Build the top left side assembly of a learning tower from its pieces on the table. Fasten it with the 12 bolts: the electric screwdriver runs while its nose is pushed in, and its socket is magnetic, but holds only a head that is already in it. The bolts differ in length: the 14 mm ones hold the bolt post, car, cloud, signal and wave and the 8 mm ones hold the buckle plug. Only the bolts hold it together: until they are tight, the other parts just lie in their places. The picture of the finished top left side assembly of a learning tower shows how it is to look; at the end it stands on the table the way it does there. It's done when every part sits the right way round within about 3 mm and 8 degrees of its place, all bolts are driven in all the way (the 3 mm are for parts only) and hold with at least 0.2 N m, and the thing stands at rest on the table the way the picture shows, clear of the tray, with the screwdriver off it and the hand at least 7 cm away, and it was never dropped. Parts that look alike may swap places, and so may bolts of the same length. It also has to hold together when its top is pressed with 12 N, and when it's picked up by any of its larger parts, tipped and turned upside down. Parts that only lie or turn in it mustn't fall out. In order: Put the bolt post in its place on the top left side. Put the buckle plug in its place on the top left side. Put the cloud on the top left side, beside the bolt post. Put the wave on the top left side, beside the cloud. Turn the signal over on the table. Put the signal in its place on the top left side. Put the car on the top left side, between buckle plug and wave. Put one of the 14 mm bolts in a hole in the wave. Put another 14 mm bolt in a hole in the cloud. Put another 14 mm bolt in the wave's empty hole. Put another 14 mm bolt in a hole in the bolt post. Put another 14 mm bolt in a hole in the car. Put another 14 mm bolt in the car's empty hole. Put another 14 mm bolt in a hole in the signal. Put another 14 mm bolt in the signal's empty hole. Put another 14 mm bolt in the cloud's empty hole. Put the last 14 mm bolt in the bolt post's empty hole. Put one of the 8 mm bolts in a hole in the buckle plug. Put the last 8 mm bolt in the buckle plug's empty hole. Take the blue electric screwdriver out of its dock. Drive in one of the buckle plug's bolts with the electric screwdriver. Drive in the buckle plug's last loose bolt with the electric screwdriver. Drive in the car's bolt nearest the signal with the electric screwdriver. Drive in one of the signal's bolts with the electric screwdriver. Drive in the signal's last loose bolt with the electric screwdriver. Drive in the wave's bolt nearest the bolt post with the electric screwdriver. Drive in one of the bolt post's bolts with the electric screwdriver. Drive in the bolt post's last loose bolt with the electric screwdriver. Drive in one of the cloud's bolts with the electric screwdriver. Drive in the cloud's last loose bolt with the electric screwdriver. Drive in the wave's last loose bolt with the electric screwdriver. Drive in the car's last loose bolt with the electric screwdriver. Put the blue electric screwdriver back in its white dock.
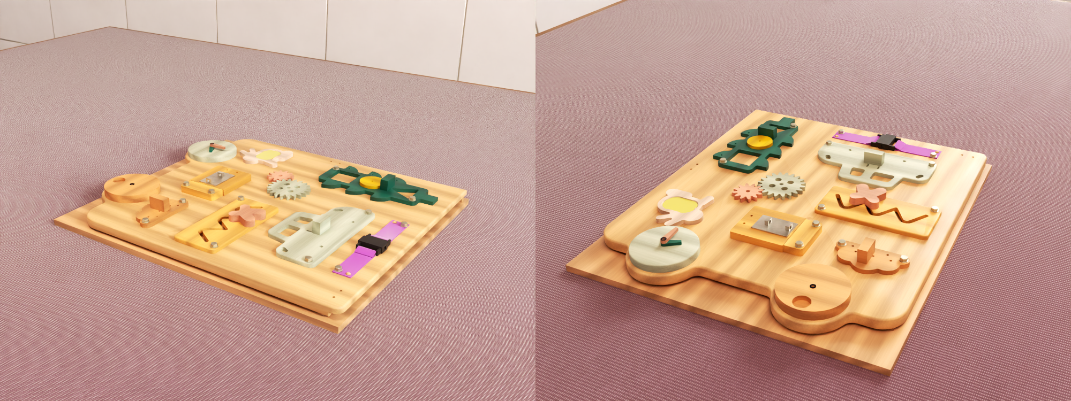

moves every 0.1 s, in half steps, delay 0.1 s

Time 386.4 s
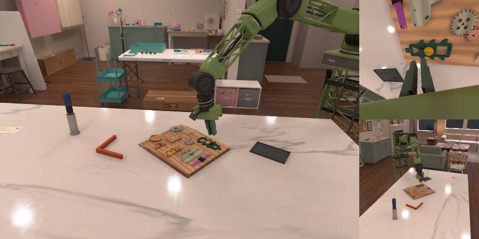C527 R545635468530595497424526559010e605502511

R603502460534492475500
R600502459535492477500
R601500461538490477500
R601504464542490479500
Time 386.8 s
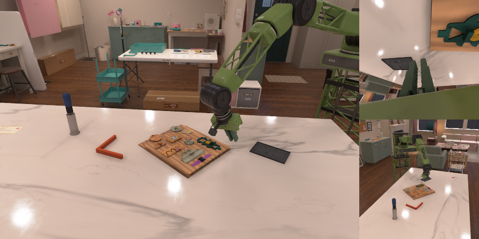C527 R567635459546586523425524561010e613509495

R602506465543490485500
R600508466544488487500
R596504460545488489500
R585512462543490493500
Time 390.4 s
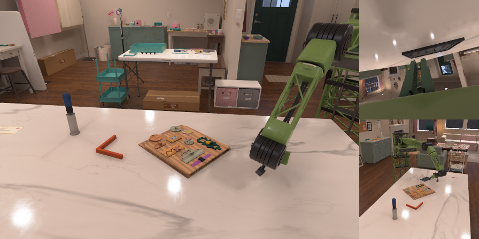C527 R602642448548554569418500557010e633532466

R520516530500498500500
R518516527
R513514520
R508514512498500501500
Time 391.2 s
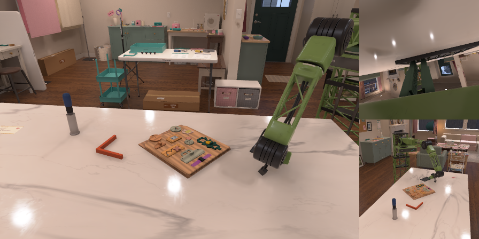C527 R607648455547555569417500556010e633529467

hold
R500502500500500500490
hold
hold
hold
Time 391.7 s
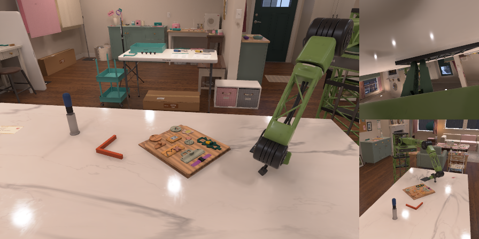C527 R607648455547555569417500556006e633529467

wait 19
R500498500
R500492500
R498482501
R497470499
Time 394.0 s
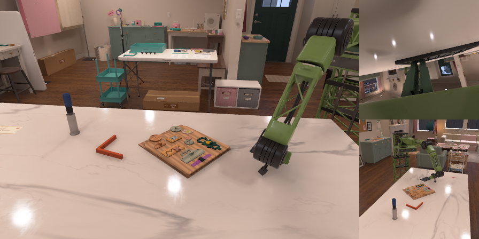C527 R607647455547555569417500556006e633527467

R491462501497502499500
R476462504490504499500
R454470507481506501500
R433486509473506503500
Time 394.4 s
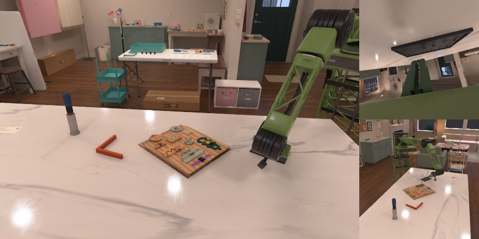C527 R603639456548558565418503558006e630519471

R419496509467508505500
R410500513463510506500
R404500514460508508500
R399498515460508512500
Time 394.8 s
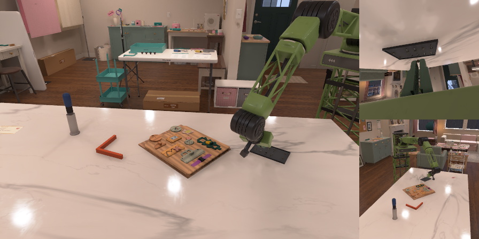C527 R585638458549574546422515560006e620513484

R396496514461508514500
R398496513464506515500
R399500510465504516500
R397502512467504520500
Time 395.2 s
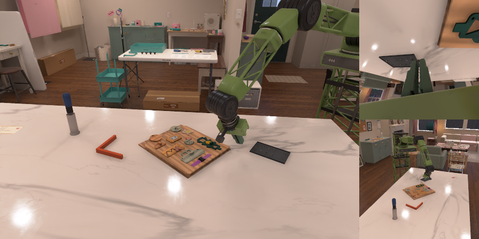C527 R563637461543588521423524559006e611510498

R395504513468504521500
R396500510470502523500
R399498510470502523500
R399498510472502523500
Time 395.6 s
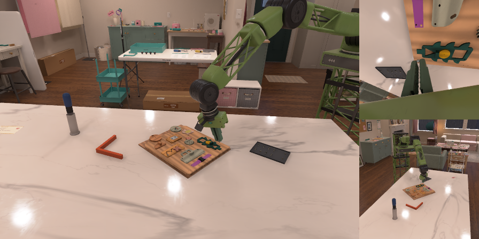C527 R540637464529596499420525555006e604510510

R395500513475502527500
R395504513477502527500
R395504513478502529500
R395506513480502531500
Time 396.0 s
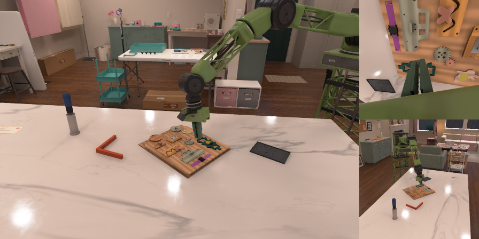C527 R517637467511598482417519552006e599514520

R398504513481502529500
R402508513484502530500
R410516510486502529500
R428522508490500524500
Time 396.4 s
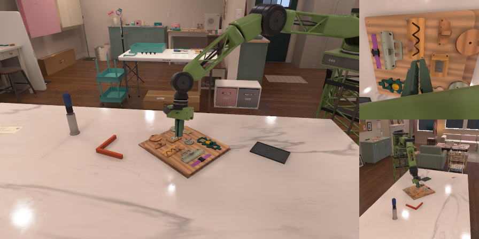C527 R496639470490595469414508551006e595522527

R448526509493500519500
R469522504496502512500
R486514500497502507500
hold
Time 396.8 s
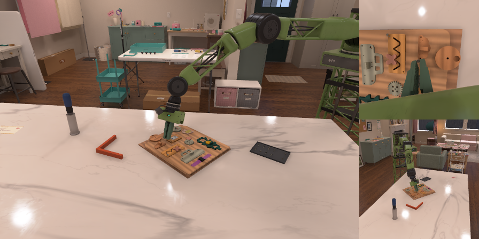C527 R486643472479591465414500551006e593529529

R499504498
hold
hold
hold
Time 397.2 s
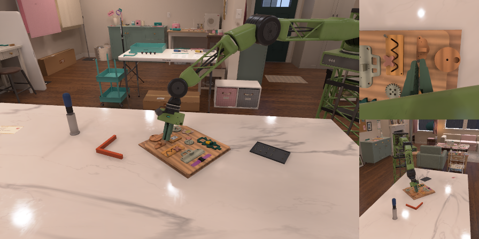C527 R485644471479591465414500551006e593529529

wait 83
R502504499
R501506497
R499506498
R500504500
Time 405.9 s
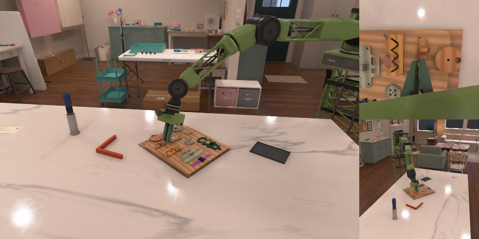C527 R485645471479591465414500551006e593530528

R501504502
R500506500
R500506500
R500504500
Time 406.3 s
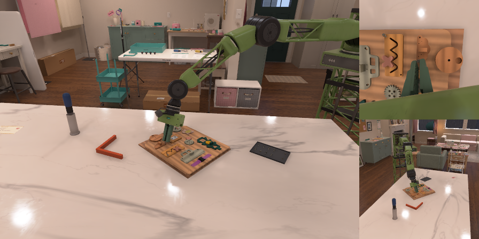C527 R485646471479591465414500551006e593531528

R500504500
R500506500
R500506500
R500504500
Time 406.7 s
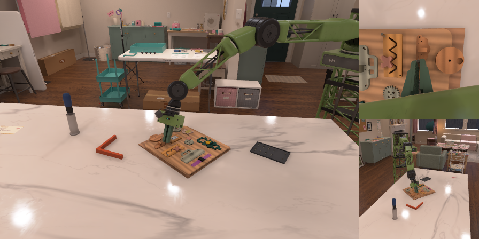C527 R485647471479591465414500551006e593532528

R500506500
R500506500
R500506500
hold
hold
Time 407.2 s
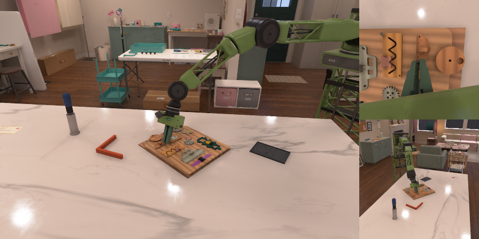C527 R485647471478591465414500551006e593532528

hold
hold
hold
hold
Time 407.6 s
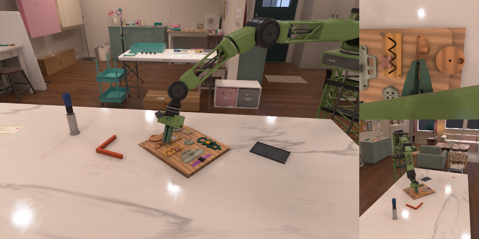C527 R485647471478591465414500551006e593532528

hold
hold
hold
hold
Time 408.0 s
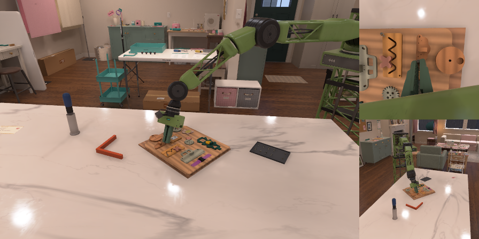C527 R485647471478591465414500551006e593532528

hold
hold
hold
hold
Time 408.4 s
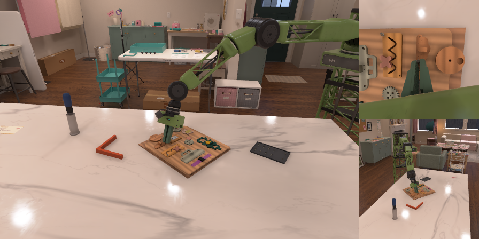C527 R485647471478591465414500551006e593532528

hold
hold
hold
hold
hold
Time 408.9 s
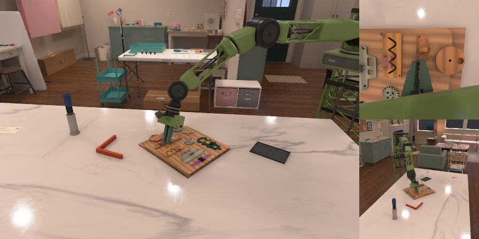C527 R485647471478591465414500551006e593532528

hold
hold
hold
hold
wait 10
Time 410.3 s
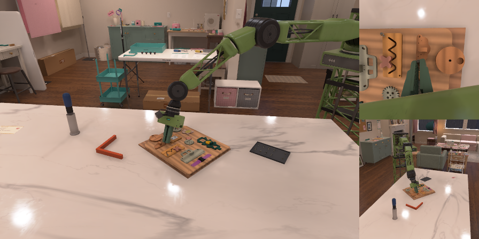C527 R485647471478591465414500551006e593532528

hold
hold
hold
hold
hold
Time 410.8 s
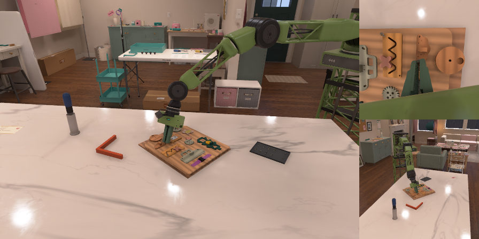C527 R485647471478591465414500551006e593532528

hold
hold
hold
hold
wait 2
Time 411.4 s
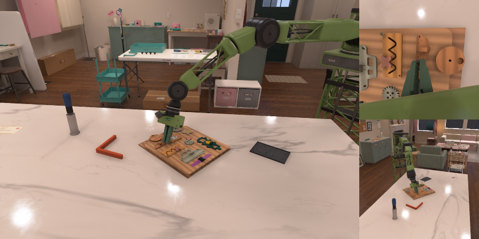C527 R485647471478591465414500551006e593532528

hold
hold
hold
hold
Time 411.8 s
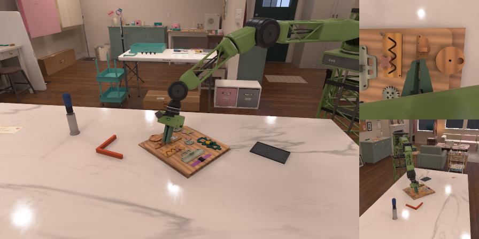C527 R485647471478591465414500551006e593532528

hold
hold
hold
hold
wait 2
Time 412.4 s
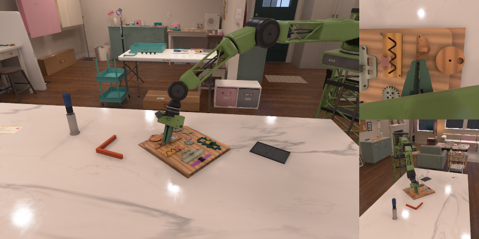C527 R485647471478591465414500551006e593532528

hold
hold
hold
hold
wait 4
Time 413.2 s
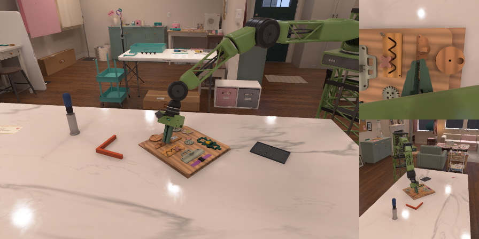C527 R485647471478591465414500551006e593532528

hold
hold
hold
hold
hold
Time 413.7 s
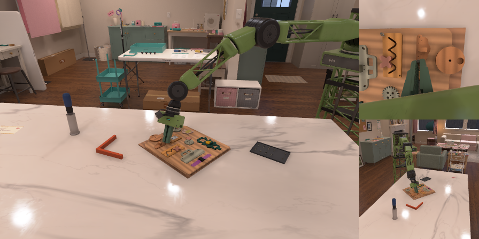C527 R485647471478591465414500551006e593532528

hold
hold
hold
hold
